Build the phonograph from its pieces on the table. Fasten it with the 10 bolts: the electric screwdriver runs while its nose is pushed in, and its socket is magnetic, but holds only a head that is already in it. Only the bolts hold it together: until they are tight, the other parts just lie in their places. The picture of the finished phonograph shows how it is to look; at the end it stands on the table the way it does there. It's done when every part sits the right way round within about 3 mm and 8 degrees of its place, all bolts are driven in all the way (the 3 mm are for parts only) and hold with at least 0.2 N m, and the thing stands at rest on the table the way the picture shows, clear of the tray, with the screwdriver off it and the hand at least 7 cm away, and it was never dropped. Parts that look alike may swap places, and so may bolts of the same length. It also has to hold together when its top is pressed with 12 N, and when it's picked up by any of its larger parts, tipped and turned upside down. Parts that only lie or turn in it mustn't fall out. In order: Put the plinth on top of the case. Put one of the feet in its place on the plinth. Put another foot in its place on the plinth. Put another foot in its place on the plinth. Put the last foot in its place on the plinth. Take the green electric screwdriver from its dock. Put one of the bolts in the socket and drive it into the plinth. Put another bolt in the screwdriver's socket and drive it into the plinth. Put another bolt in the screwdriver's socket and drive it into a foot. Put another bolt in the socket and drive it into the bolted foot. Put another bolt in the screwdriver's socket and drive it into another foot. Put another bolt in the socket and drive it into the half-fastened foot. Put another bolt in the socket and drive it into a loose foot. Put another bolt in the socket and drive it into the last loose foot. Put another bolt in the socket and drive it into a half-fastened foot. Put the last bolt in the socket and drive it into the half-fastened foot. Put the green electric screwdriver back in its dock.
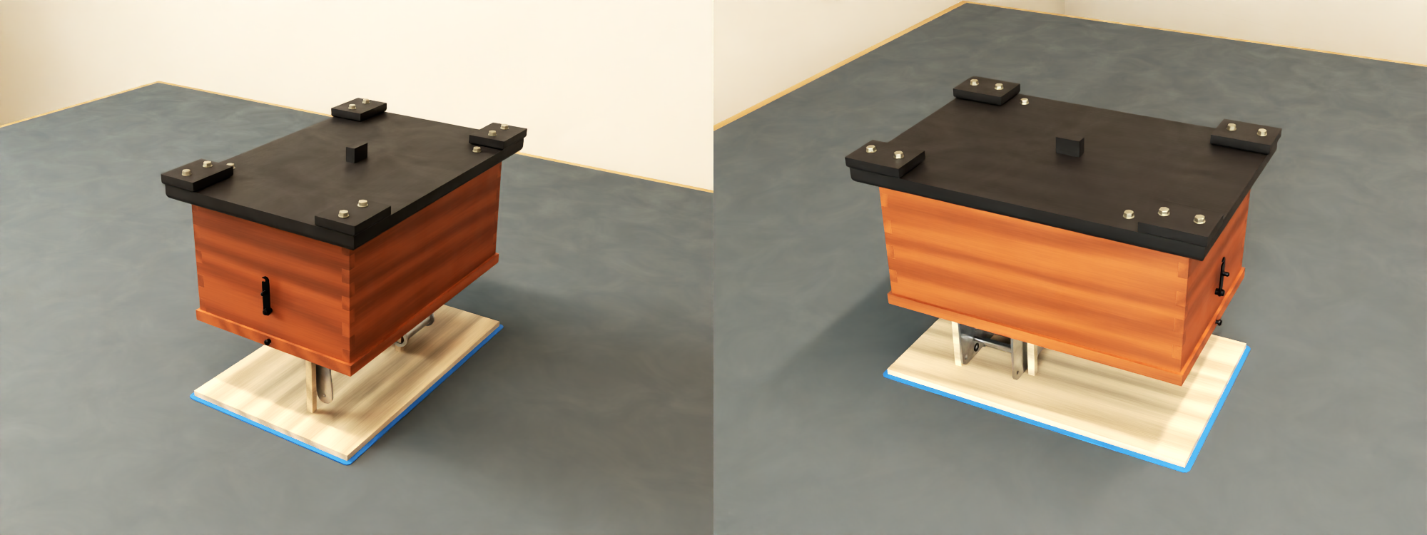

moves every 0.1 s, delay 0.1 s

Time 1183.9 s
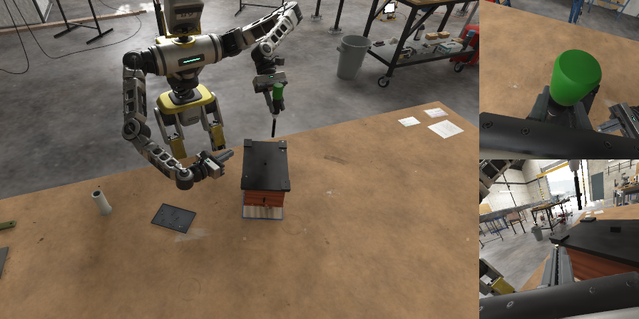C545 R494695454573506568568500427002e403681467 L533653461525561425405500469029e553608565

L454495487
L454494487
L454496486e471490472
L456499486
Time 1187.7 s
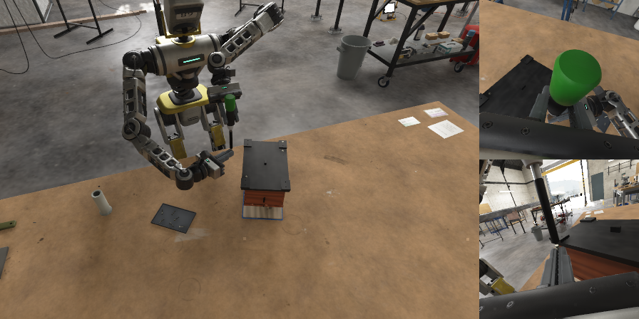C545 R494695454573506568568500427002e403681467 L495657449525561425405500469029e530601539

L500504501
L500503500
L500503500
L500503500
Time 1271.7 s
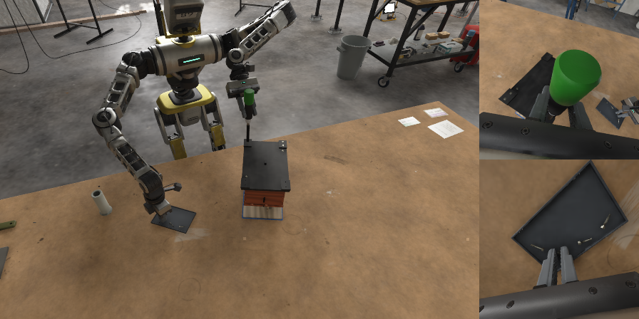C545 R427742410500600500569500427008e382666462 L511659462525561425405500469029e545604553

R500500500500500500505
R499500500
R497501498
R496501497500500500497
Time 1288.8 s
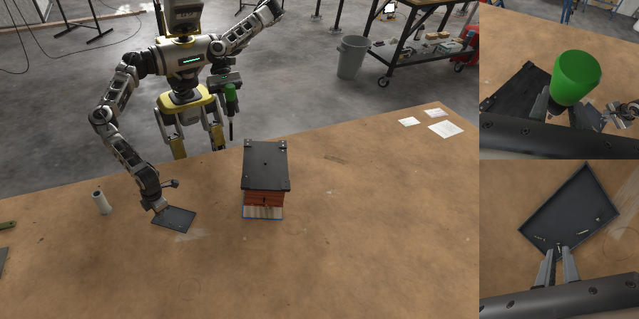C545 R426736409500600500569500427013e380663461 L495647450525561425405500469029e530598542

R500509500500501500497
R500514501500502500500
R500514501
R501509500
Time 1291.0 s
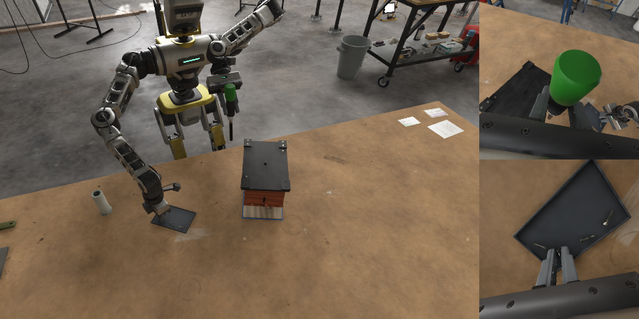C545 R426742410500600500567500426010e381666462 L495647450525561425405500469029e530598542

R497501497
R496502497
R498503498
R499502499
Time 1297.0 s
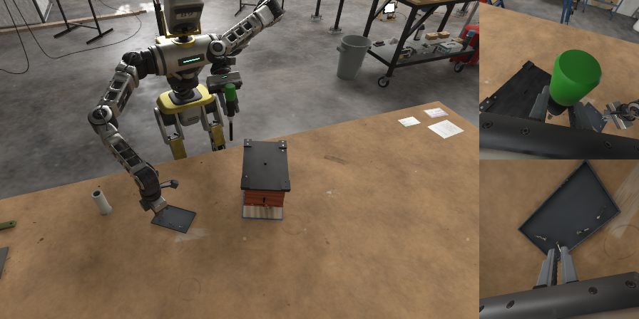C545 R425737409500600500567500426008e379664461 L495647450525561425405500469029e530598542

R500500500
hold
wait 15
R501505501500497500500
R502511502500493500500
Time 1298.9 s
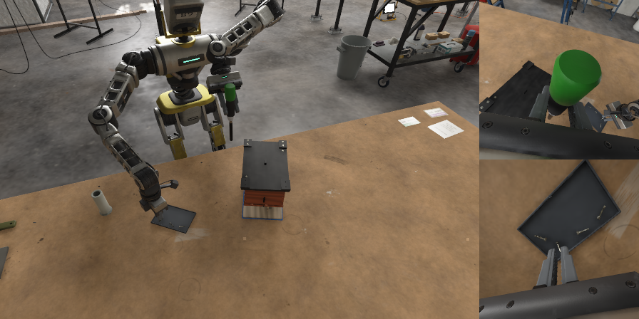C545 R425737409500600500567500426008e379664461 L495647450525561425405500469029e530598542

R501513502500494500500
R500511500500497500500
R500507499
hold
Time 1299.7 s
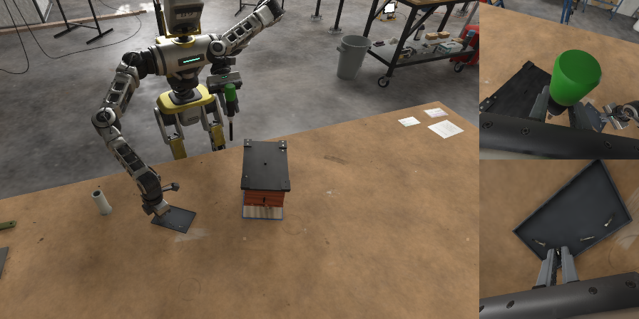C545 R426742409500600500573500431011e381666462 L495647450525561425405500469029e530598542

hold
R500500500500500500497
hold
hold
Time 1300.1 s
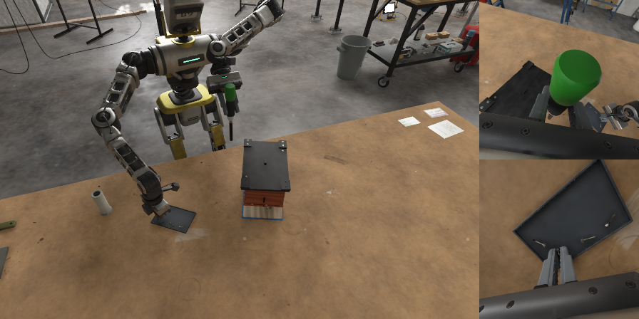C545 R426742409500600500573500432006e381666462 L495647450525561425405500469029e530598542

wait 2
R501499501
R502499502
R501499502
R500499501500500500504
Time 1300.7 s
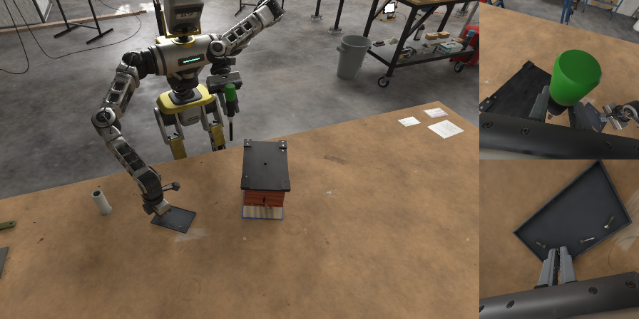C545 R426742410500600500573500432006e381666462 L495647450525561425405500469029e530598542

hold
hold
R499500499
R497501498
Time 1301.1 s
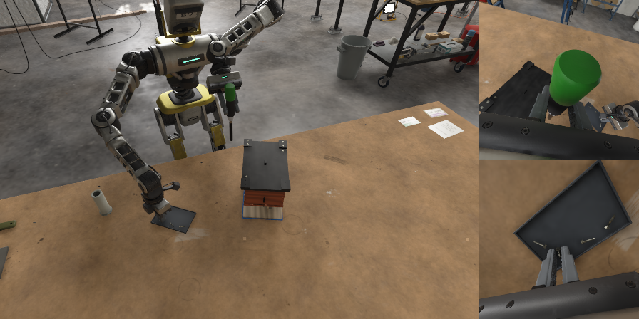C545 R426742410500600500573500432010e381666462 L495647450525561425405500469029e530598542

R497502497
R498503498
R499502499
hold
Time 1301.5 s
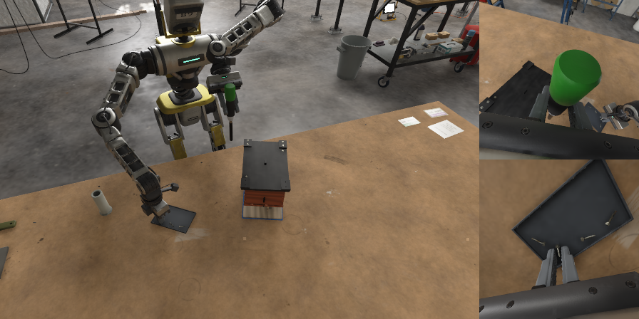C545 R425743409500600501573500431010e381666462 L495647450525561425405500469029e530598542

hold
R500501500499500500497
hold
R500501500500500500497
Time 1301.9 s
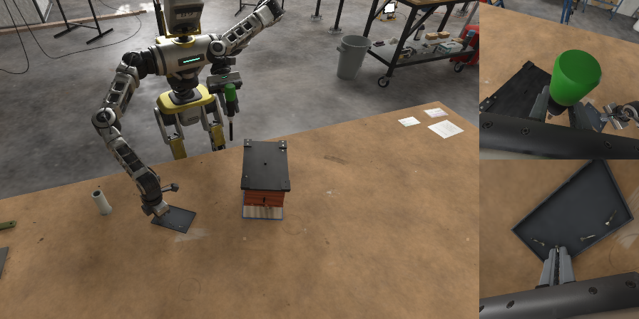C545 R425743409500600500573500432004e381666462 L495647450525561425405500469029e530598542

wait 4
R500500500500500500505
hold
hold
hold
L500500501
R500492500 L500508501
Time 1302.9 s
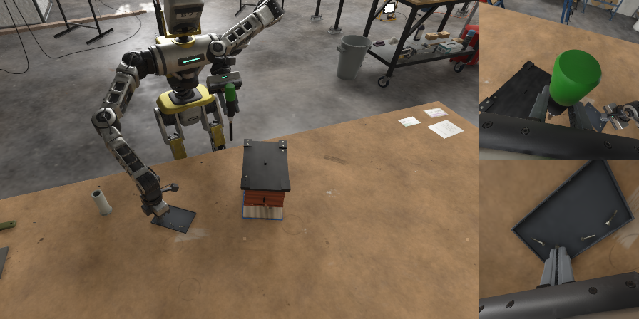C545 R425743409500600500573500431002e381666462 L495647450525561425405500469029e530598542

R501482501 L500516500
R510476506503500497500 L500520500
R520475513507501493500 L500518500
R530476521510501489500 L499511500
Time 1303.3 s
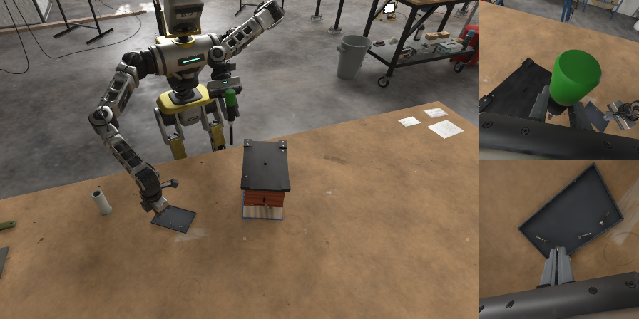C545 R427737410502600502573500431002e379664461 L495653450525561425405500469029e531600541

R537477526513501486500e504496498
R540478528516501484500
R540478528518501482500
R540479529520501480500
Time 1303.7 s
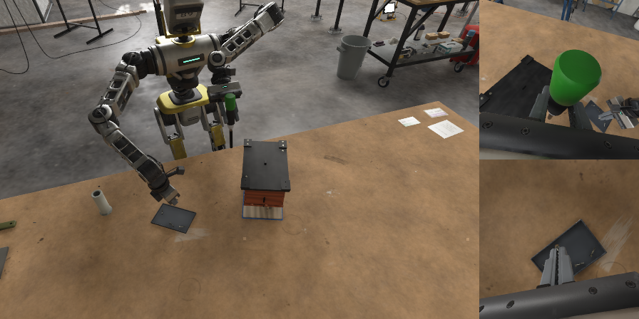C545 R442726420521596520572498430002e381662461 L495656450525561425405500469029e531601539

R541478529521501478500 L500499500
R541477529522501478500
R541475528522501478500
R540474526522501478500
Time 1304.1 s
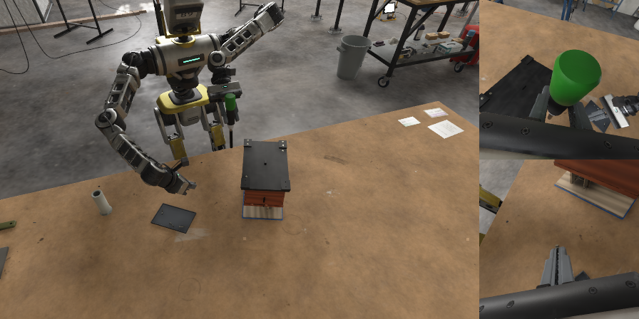C545 R460717433549574546570498428002e386668461 L495655450525561425405500469029e531601539

R539474525521501479500
R538474525520500480500
R538475525518500482500
R536478524515500485500
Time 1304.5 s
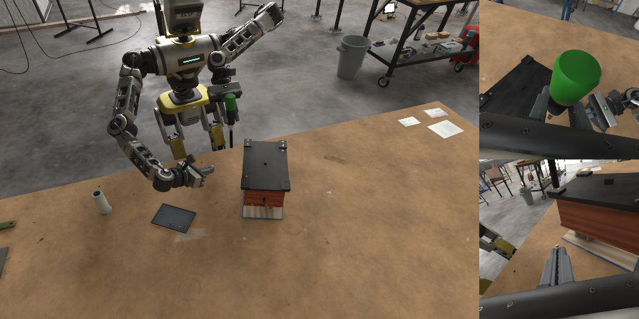C545 R478705444568536564569499427002e394675464 L495655449525561425405500469029e531601539

R533480522512501488500
R526484517509501492500
R517489511506500494500
R508494505
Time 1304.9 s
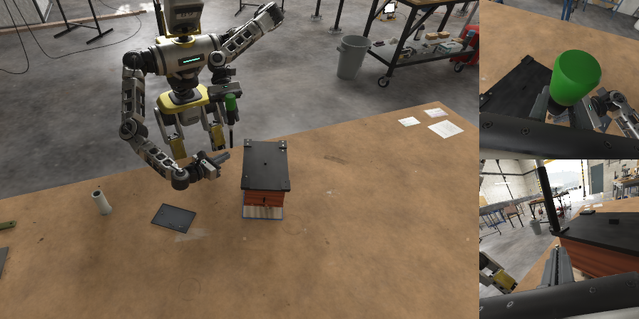C545 R492696453573511568568500427002e401681467 L495655450525561425405500469029e531601539

R502499502501500499500
R500499501
R500500500
hold
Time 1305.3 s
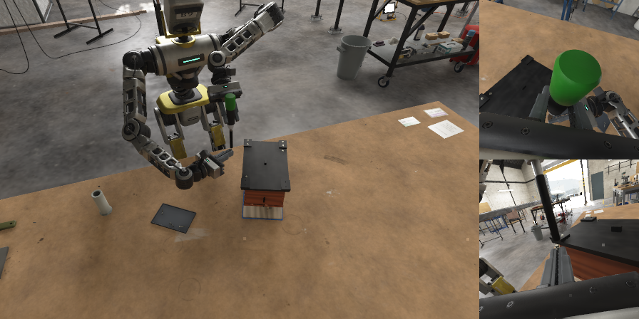C545 R494695455573506568568500427002e403682467 L495656449525561425405500469029e531601539

R500500500
hold
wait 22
L499501501
L499503501
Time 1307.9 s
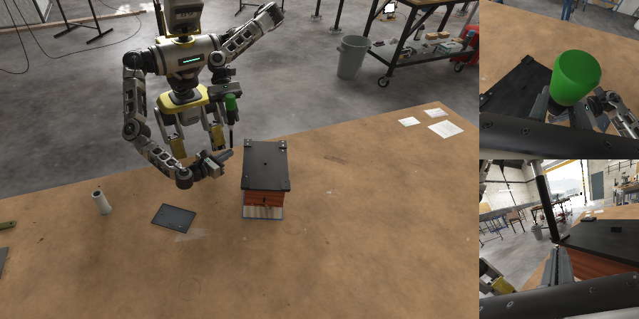C545 R494695454573507568568500427002e403682467 L495656450525561425405500469029e531601539

L500504501
L500504501e498499500
L500503501
L499502500
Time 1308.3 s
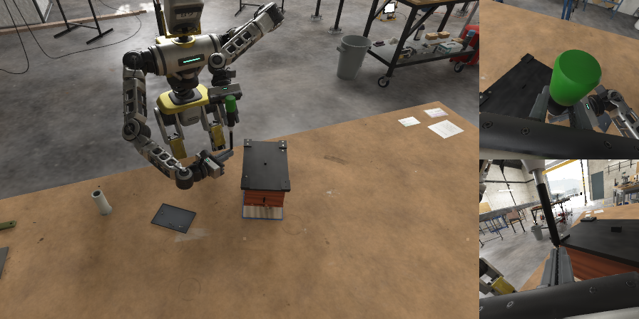C545 R494695454573507568568500427002e403682467 L495658450525561425405500469029e531601539

L500502500
L500503500
L500504500
L500505500
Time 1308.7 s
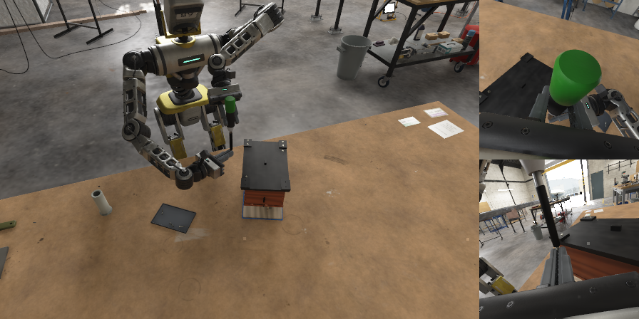C545 R494695454573507568568500427002e403682467 L495658450525561425405500469029e530602539

L500505500
L500505501
L500506501
L500507500
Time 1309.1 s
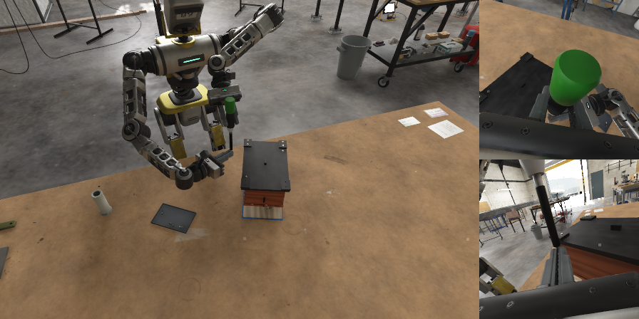C545 R494696454573508568568500427002e403682467 L495659450525561424405500469029e530602539

L500507500
L499507499
hold
L499503499
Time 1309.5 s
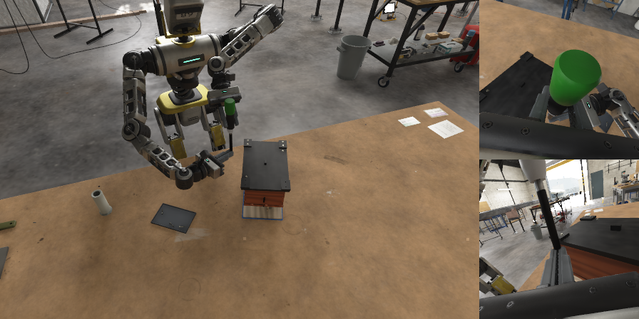C545 R494696454573508568568500427002e403682467 L495660450525561425405500469029e530602538

L500499499
L500497500
L501497501
hold
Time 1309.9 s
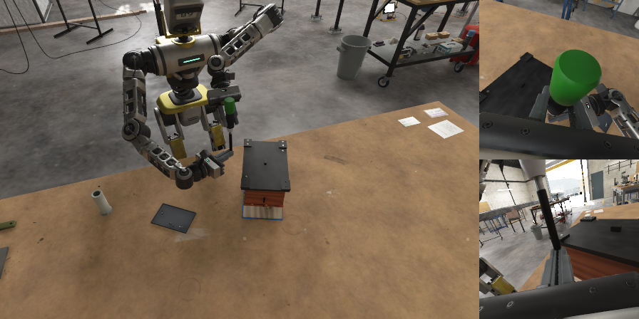C545 R494695454573507568568500427002e403682467 L495659450525561425405500469029e530602538

L500500500
L500500500
hold
hold
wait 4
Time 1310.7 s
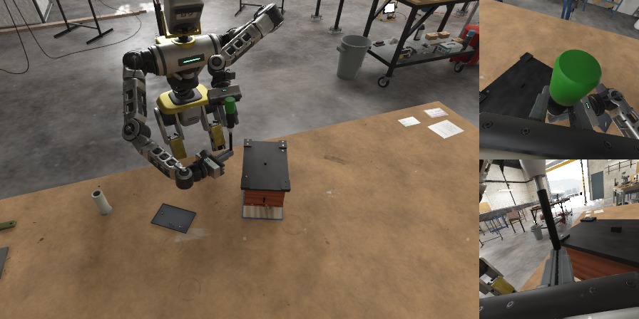C545 R494695454573507568568500427002e403682467 L495659450524561425405500469029e531602538

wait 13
R500500500500500500515
R500500500500500500507
hold
hold
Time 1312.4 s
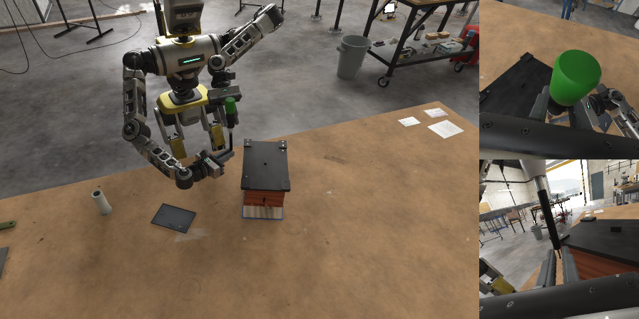C545 R494695454573507568568500427008e403682467 L495659450525561425405500469029e531602538

R499500500 L499498500
R494501495 L500490500
R488502488500500501500 L501481498
R479507485502501510500 L506481484e496497500
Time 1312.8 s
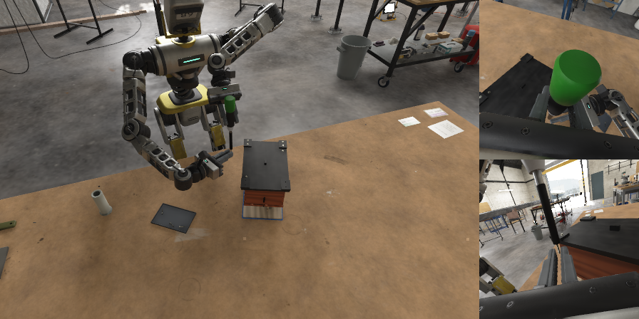C545 R492695453573507568568500427008e403682467 L495656449525561425405500469029e530602539

R471514484505502522505 L513487466
R468518483506504528500 L518492455
R469518484506506530500 L519493452
R470517486505508531497e478481493 L518493454
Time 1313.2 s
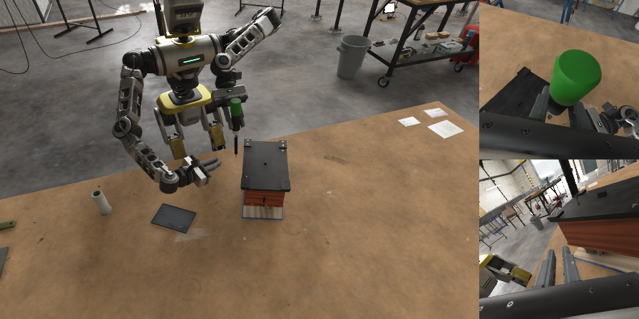C545 R480702446571526566560527425013e396677465 L501651434525562425405500469029e528604535

R472517487505510531500 L516493458
R475515487505512530500 L513495466
R477514488504513530500 L509497476
R477513489503514529500 L505497488
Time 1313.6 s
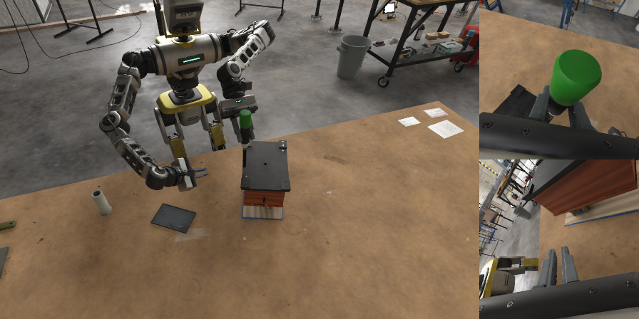C545 R468709440563552558528555421009e387670462 L507649417525562425405500469029e523612526

R478513489503516528500
R478512489502518527500 L500499500
R477512488501519526500
R477511488500521525500
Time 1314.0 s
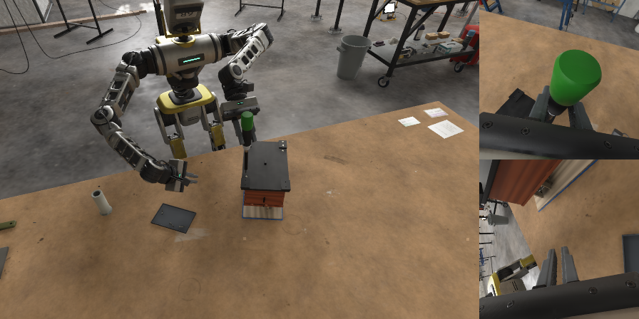C545 R458714435550574546483560422009e382664461 L508649415525561425405500469029e521614524

R478511489498522525500
R477512488497523524500
R476512487497524522500
R474513486495525520500 L500499500
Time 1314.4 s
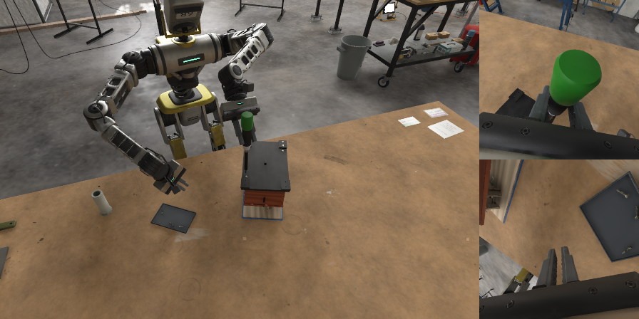C545 R448719429532590530438544435009e378658461 L508649415525561425405500469029e521614524

R472514486494525520500
R469515484493526519500 L500499500
R467515483491526517500
R468518484491523514500
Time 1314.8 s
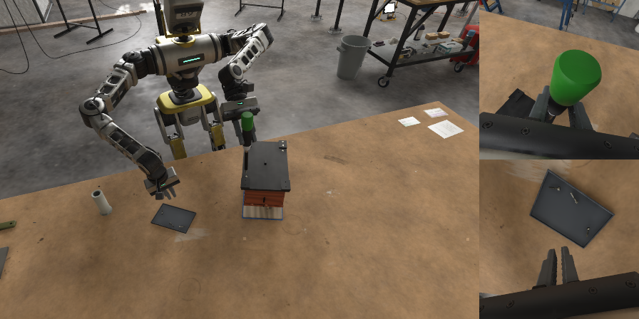C545 R435726423513599511409516462009e375655461 L508649415525561425405500469029e521614524

R472522485492519511500e497499501
R483523491495512507500
R495520496
R500513499
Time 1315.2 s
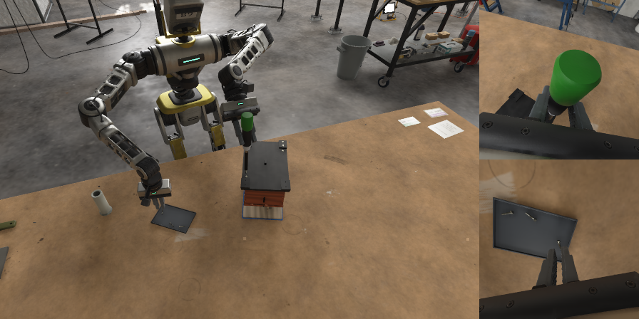C545 R425735418500600500401500485009e373655461 L508649415525561425405500469029e521614524

hold
hold
hold
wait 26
R499503501 L500502500
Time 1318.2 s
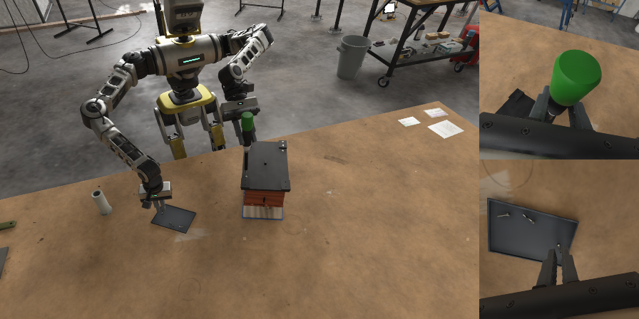C545 R426737417500600500401500484009e374656461 L508649415525561425405500469029e521614524

R499509501500499500500 L500509500
R499512501500498500500 L500515500
R499512500 L500514500
R499508500 L500511500
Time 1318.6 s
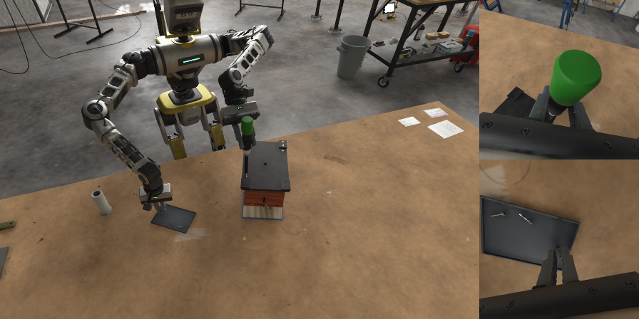C545 R425741418500600500402500483009e375658461 L508654415525561425405500469029e521616523

L500507500
R500501500499500500503 L500505501
R500501500500500500503 L499503501
R499501500500500500496 L499502501
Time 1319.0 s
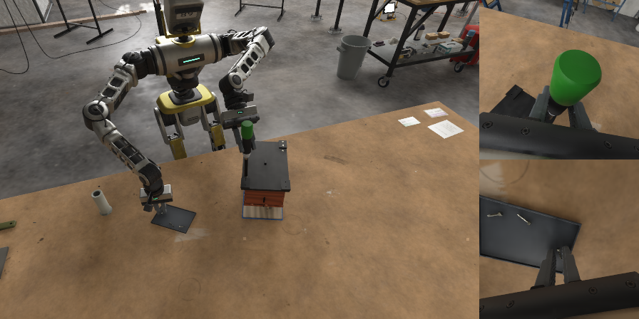C545 R425742418500600500402500482012e375659461 L508657415525561425405500469029e522617523

L499502500
R502501500 L500502500
R505500499500500500497 L500502500
R507499498 L500502500
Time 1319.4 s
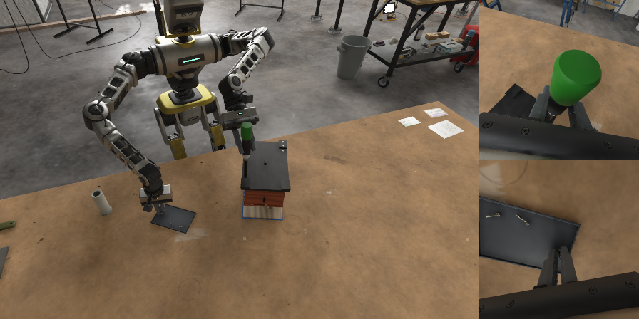C545 R425742417500600500402500483006e375659461 L508658415525561425405500469029e522617523

hold
R501500500500500500504
hold
hold
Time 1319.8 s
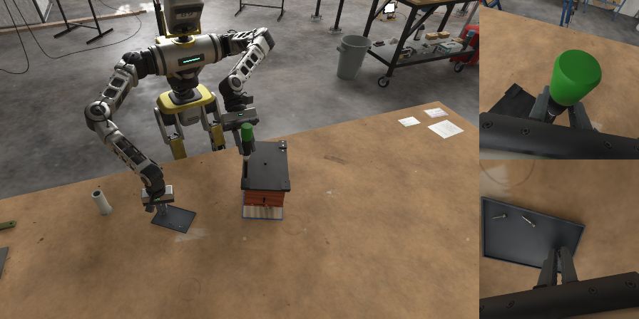C545 R427742417500600500402500482010e377659461 L508659415525561425405500469029e522618523

hold
R500500501
R499500504
R499501506
R500502504
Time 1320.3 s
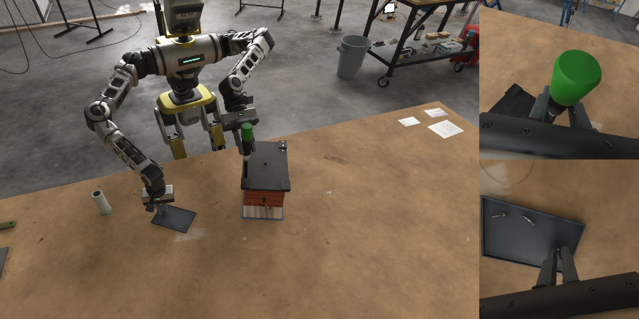C545 R427742418500600500402500482010e376659461 L508659415525561425405500469029e522618523

R500502501
hold
hold
R500500501
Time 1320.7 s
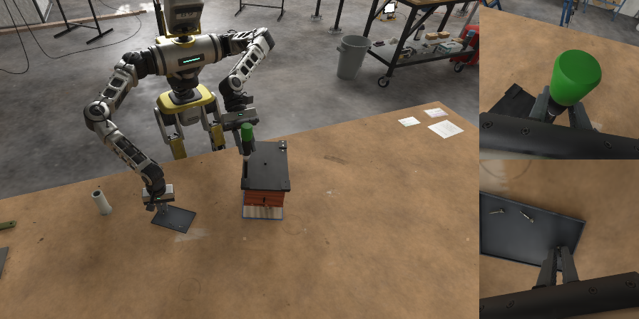C545 R427743419500600500402500482010e376659461 L508659415525561425405500469029e522618523

hold
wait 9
R500500500500500499497
L500501501
L500503501
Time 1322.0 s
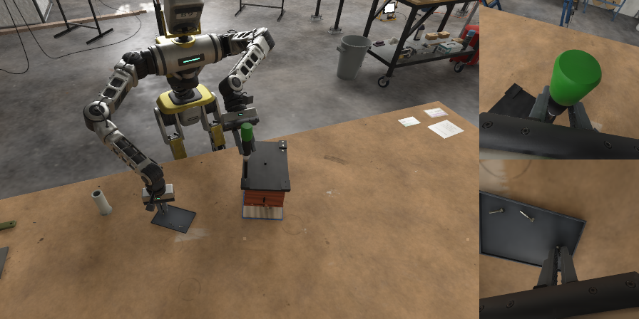C545 R427743419501600500402501482003e376659461 L508659415525561425405500469029e522618523

R500500500500500500497 L500504501e498499500
L500504500
L499502501
L500501501
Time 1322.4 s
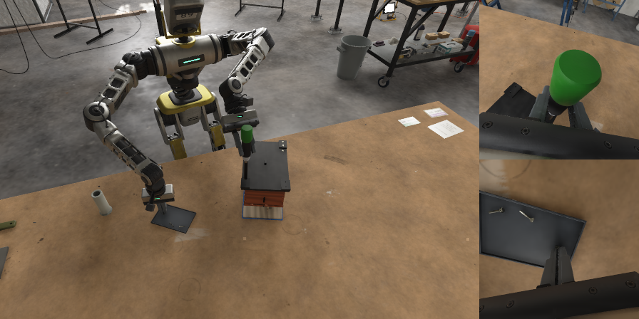C545 R427743419501600500402501482001e375659461 L508661415525561425405500469029e522618523

L500501501
R500500500500500500505 L500501500
hold
hold
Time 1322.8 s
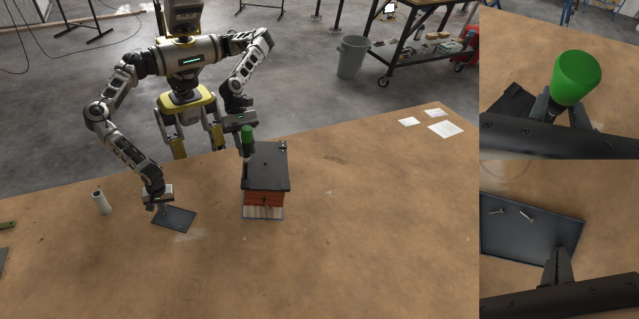C545 R427743419501600500402501482002e375659461 L508661415525561425405500469029e522618523

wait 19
R500499500
R500492501 L500502500
R501482501 L500504500
R508478504502496498500 L500505500
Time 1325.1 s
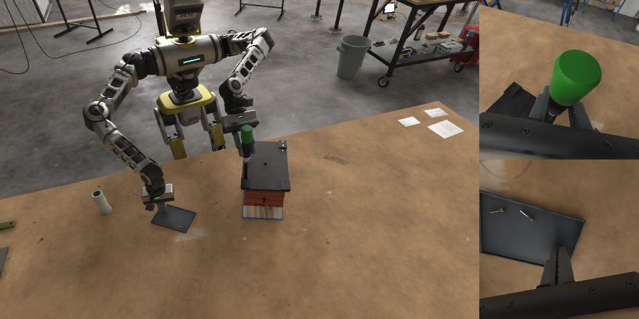C545 R427742419501600500402501482002e375659461 L508661415525561425405500469029e522618523

R514480508504492496500 L500505500
R519484510505488494500 L500505500
R521487510506486492500 L500505500
R521489510507485491500
